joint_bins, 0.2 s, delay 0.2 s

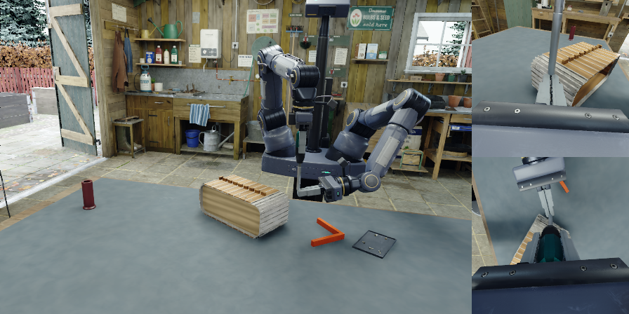R joints -23 44 -2 63 -16 80 -69, 554 -52 308, 0 3 -100, 100 10 0, 31. L joints 10 64 11 91 80 49 26, 551 -40 154, 23 -96 -19, -97 -24 0, 2. Torso joints 531. Base. Camera 1608 -47 567, -94 -20 -28, -21 98 3

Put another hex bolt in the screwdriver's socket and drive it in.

118 128 109 130 140 124 195 0 128 128 128 128 128 128 128 0 128 128 128 128
